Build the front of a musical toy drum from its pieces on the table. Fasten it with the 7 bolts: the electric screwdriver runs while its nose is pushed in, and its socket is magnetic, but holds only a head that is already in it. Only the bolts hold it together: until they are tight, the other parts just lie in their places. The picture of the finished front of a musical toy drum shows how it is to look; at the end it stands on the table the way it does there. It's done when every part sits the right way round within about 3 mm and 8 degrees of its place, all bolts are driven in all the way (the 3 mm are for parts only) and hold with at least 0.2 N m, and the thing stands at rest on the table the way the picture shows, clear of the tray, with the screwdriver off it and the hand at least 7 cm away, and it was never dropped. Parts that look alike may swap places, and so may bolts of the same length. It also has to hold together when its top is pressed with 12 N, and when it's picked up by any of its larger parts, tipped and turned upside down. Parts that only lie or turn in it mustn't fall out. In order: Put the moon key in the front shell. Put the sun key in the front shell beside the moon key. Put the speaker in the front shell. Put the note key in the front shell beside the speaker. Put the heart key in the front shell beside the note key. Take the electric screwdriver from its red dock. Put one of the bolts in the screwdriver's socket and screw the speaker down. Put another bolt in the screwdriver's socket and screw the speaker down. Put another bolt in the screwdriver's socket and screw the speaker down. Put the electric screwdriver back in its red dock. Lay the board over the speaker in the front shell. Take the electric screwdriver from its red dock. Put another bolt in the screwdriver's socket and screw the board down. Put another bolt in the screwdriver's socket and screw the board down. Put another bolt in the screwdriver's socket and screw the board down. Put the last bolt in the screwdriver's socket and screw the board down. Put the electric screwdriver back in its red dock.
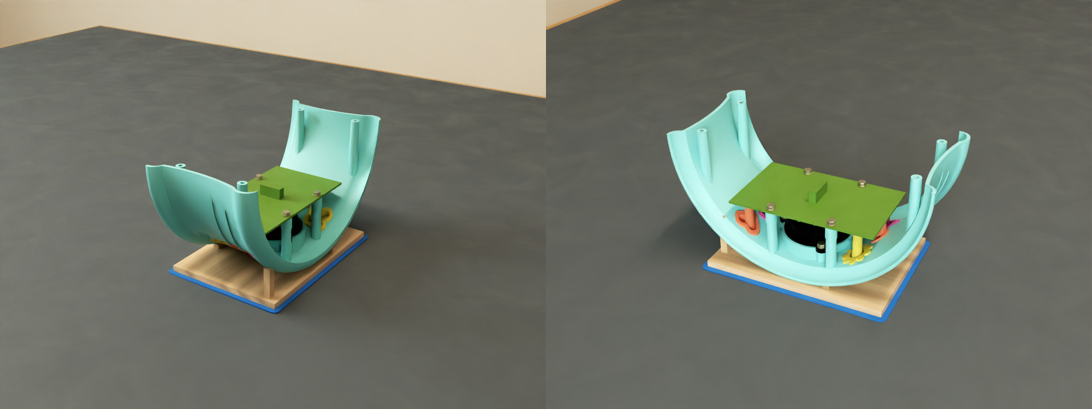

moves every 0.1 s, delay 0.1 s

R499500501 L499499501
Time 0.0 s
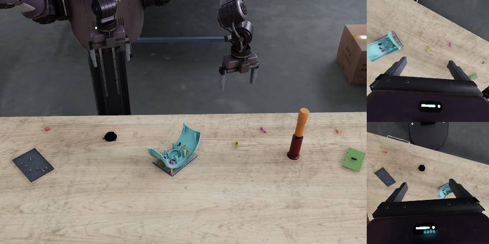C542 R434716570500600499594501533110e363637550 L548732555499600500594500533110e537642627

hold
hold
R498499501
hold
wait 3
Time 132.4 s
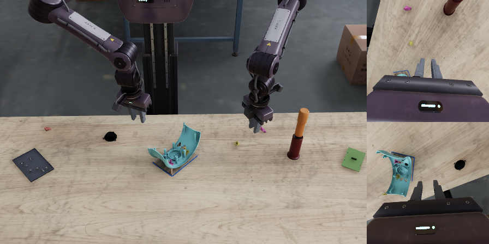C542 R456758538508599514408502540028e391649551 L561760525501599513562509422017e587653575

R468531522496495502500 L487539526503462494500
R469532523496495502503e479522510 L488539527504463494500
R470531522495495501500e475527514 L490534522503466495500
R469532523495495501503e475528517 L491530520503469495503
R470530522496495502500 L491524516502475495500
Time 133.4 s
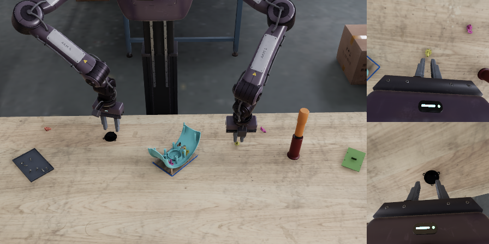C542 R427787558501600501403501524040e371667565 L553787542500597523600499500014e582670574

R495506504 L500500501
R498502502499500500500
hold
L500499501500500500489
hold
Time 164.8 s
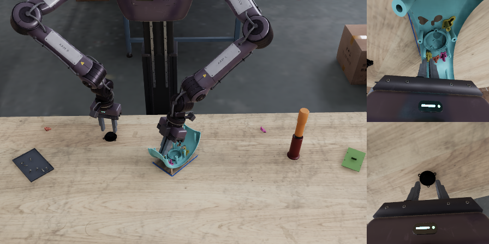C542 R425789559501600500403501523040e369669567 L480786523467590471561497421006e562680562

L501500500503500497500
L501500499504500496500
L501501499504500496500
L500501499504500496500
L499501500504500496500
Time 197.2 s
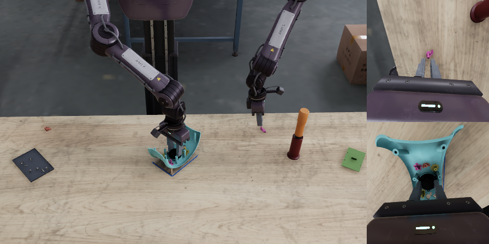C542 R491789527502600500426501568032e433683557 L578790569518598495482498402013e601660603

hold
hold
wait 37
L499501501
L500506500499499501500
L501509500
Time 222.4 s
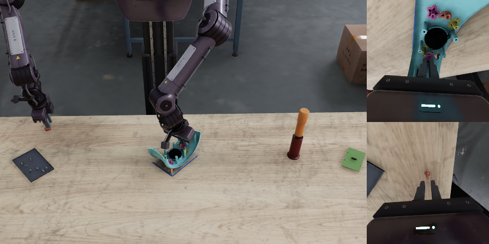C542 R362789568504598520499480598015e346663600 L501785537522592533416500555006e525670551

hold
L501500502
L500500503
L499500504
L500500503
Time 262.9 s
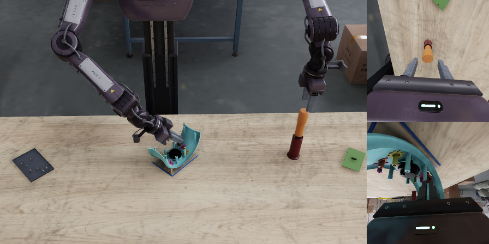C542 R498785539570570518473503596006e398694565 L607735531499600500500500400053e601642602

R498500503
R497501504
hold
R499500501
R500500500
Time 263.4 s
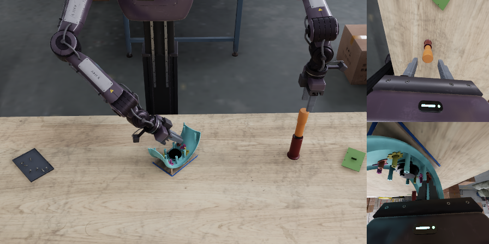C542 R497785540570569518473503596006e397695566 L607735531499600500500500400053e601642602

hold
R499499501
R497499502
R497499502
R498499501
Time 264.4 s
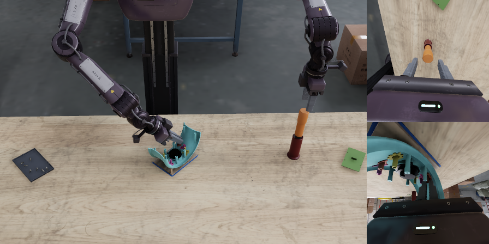C542 R497785540569570518473503596006e398695566 L607735531499600500500500400053e601642602

R499500501
R499502500
R499502500
R499501500
hold
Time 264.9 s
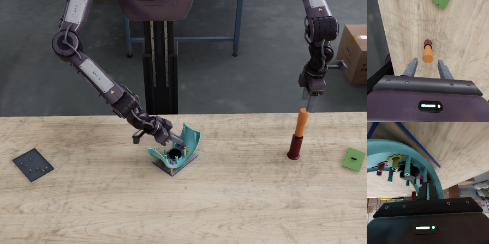C542 R497786540570569518473502596006e398695566 L607735531499600500500500400053e601642602

hold
hold
hold
hold
hold
hold
hold
hold
hold
hold
hold
hold
hold
hold
hold
hold
hold
hold
hold
hold
hold
hold
hold
hold
hold
hold
R499500501
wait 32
R498501501
hold
R498501501500500500514
R499501501500500500507
hold
hold
hold
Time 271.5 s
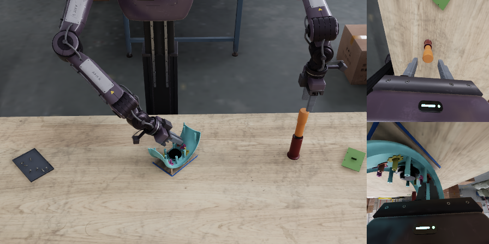C542 R497787539570569518473503596019e398695566 L607735531499600500500500400053e601642602

R499499502
R499497502 L499499502
R499492501 L498504501
R499486500 L497511500
R499478500 L497521500
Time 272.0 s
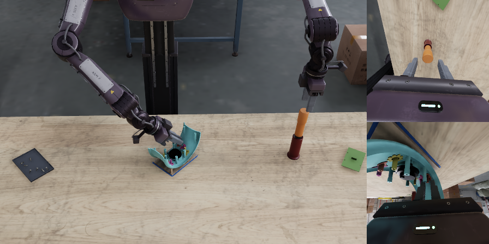C542 R497784540570569518473503596013e397694566 L607736531499600500500500400053e601643601

R495473500500500501500 L497530500e497511488
R478477498499500503500e479484497 L498535501
R462485496499501505500 L498535503
R452495495499501507500 L498529502e496511488
R449503495498501508500 L499522502
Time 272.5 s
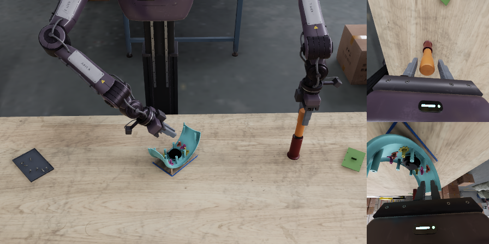C542 R486774538566574516474502596013e384686566 L606754531499600501500501400053e599648596

R448507494498501508500 L500514501
R448508493499502508503 L499508501499500499460e498508496
R448508494499502508500 L499503501500500499460
R447508494498501508500 L500500502500499500460
R446507494499501508500 L499499501
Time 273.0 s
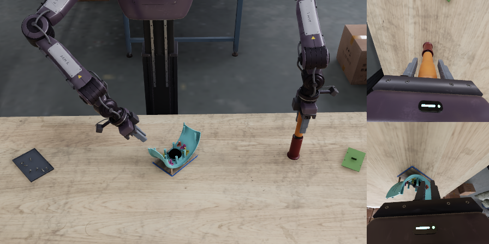C542 R457778534554583512476501597013e372680571 L606760531500600501501501400053e599651594

R446505493499501508503
R447507495498501508495 L499499501500500500460
R448508496498502508500
R450508493499502508500
R451507490499501508500
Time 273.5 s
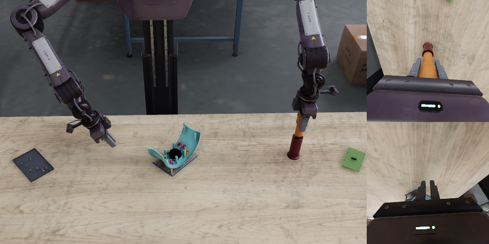C542 R428782531541591508479501598011e364675575 L606760531500600500501500400035e599651594

R450506491498501508500e494492500
R449506493498502508500
R449506494498502508503
R449505494498502508500
R448506494498502509500
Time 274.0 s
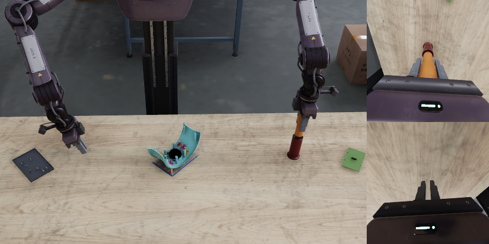C542 R401786526527596505482501598011e360672578 L606760531500600500501500400035e599651595

R448508493499501509500
R448507492499501508495
R448505492498502508500
R449506493498502508500
R453507494499501508504
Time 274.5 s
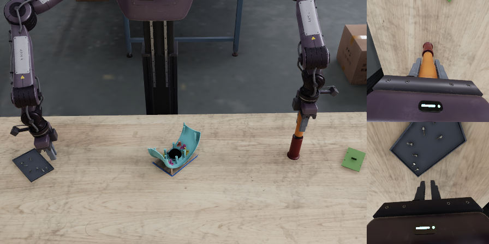C542 R372790521512599501485500599014e361672577 L606760531500600501501501400035e599651595

R461505495499501506500
R470502497498501505500
R476501499499501504500e504500494
R482501499499500503500 Le499498496
R491500498499500502500
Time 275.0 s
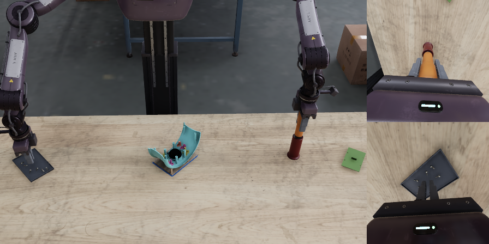C542 R354792519502600500486500599008e362673575 L606760531500600500501500400035e599651595

hold
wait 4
R500499501
hold
hold
hold
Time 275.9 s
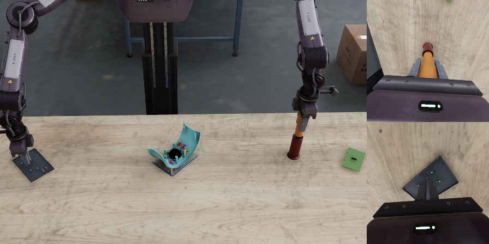C542 R353793519501600499487501599008e362673575 L606760531500600501501501400035e599651595

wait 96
R500501501500499500500
R500505502500496500500
R500508502500494500500
R500509501500495500500
R500509500499497500500
R500505501
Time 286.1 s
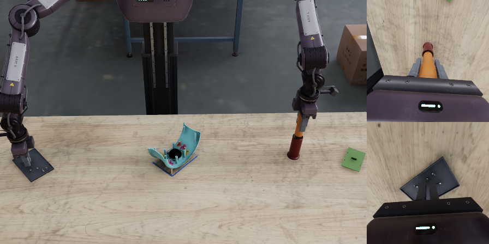C542 R353796519501600500480501598008e364675574 L606760531500600501501501400035e599651595

R498501501
R499501501
hold
hold
R500501501500499500492
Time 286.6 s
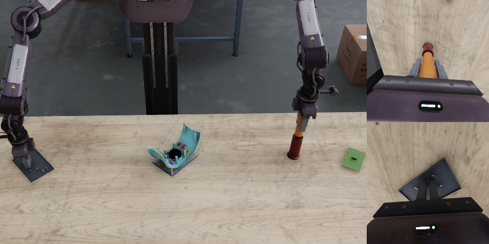C542 R352798519501600499479501598008e365677574 L606760531500600500501500400035e599651594

hold
R500501501500500500500
L499499501
hold
hold
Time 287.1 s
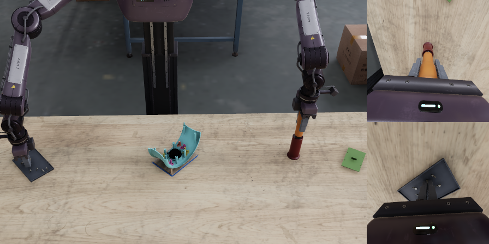C542 R352798519501600499479501598001e366677574 L606760531500600500501500400035e599651594

hold
hold
hold
hold
hold
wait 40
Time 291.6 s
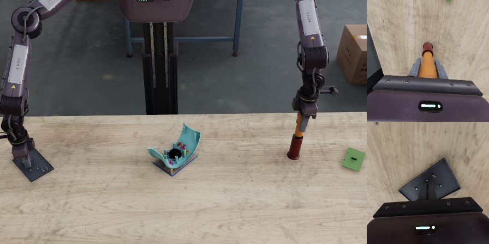C542 R352798519501600499479501598002e366677574 L606760531500600500501500400035e599651595

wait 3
R500499501 L499497501
R501494501 L500492501
R503488501499499500500 L500483501
R511483503496494500500 L499470501
R523482505491488499500 L498460502
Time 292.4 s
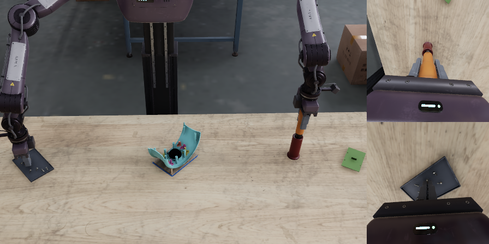C542 R355793518501600496475504597002e361672577 L606754531500600500501500400035e600649598

R536486507486482498500 L498452501
R545490508483478497500 L495450501
R551492507482476497500 L488454501
R552494506482475497500 L479464501
R551495506482475497500e494498511 L465480500
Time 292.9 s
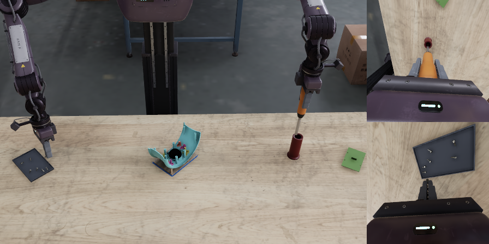C542 R380787522512594469439532573002e350666591 L601730531500600500501500400035e602646604

R549494507481476497500 L453492501e498494492
R550493508481476497500e499504506 L447495503
R551493510480476498500 L447494504e496494488
R551492510479478501500 L450495504
R550489508478480503500 L452495502
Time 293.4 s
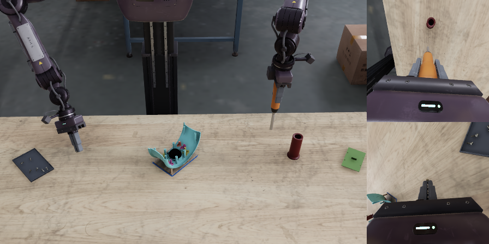C542 R405784525531580449419550530002e349667594 L577727532500600500501500400035e601644601

R550490509476482505500 L452499503e491493479
R549489508474485507500e513525489 L451498503e488487476
R549488508474486508500 L449494504
R550487507473486508500 L448492504e483483471
R551489510473487508500e527540493 L449495503e479482469
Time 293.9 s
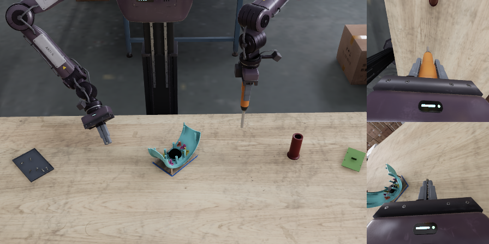C542 R435778529543553427411539476002e358682588 L547726534500600500501500400035e594637587

R551490511473487508500 L450495501
R547491512474488508500 L448497500
R542491511477489507500 L446497500e468492464
R534491508482491506500 L446496501e463484467
R525491505486493505500 L447494502e461483471
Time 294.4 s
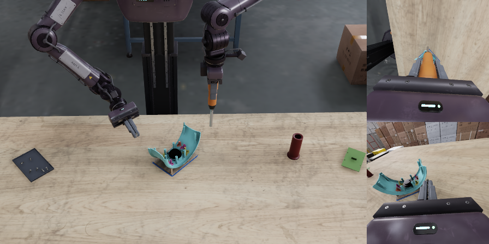C542 R459773534554526420416509446002e373699586 L518724534500600501501501400035e578630569

R515494504491495503500 L448492503
R508496503494497501500 L449492503
R504498502 L451495501
L452497499e457498480
L450497500
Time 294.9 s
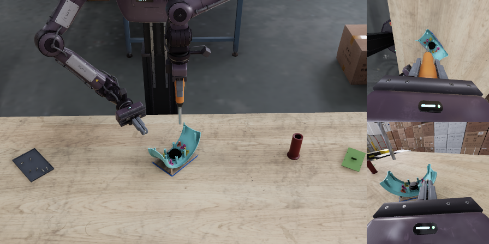C542 R464771535557520420419501442002e377702585 L491722534500600501501501400035e556627556

L449496502
L450496503
L454498503e454494494
L463503503e459492498
L475506502
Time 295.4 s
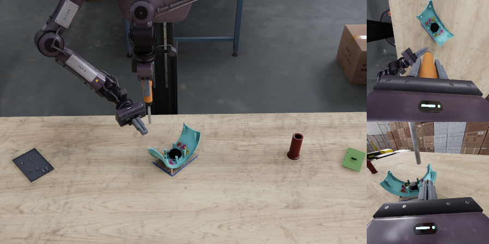C542 R464771535557520420419501442002e377702586 L464722535500600501501501400035e532626551

L489508502
L499508501
hold
hold
hold
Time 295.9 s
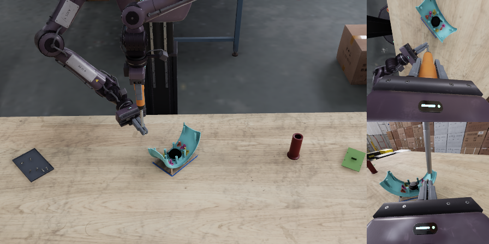C542 R464771535557520420419501442002e377702586 L462726535500600500501500400035e529628550

hold
hold
hold
hold
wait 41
L502500502
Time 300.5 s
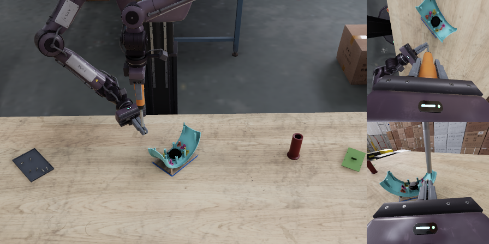C542 R464771535557520420419501442002e377702586 L461726535500600500501500400035e529628550

L503502502
L505505502
L506506502
L505506503
L503504503
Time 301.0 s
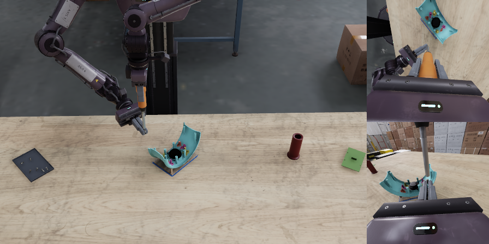C542 R464771535557520420419501442002e377702586 L463729535500600500501500400035e530629550

L501502502
L500501501
L500501501500501500500
L501501500
L502500501
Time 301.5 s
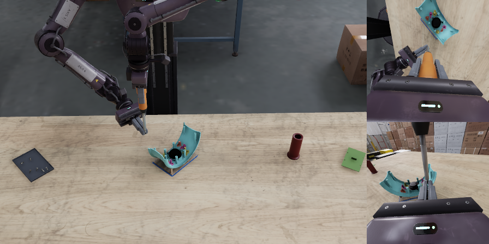C542 R464771535557520420419501442002e377702586 L463731535500600501500501400035e530631550

L503498503
L502498504
L499499504
L497499503500503500500
L498499500500509500500
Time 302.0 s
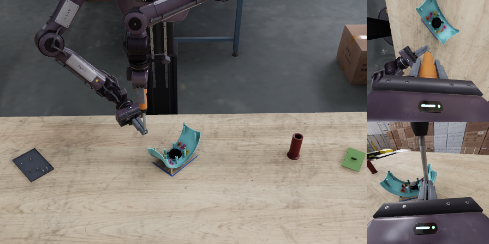C542 R464771535557520420419501442002e377702586 L463731536500600500499500400035e529631550

L500499499500518500500e496493502
L503499499500526500500
L504499500500532500500
L503499501500535500500
L502499503500536500500e494489504
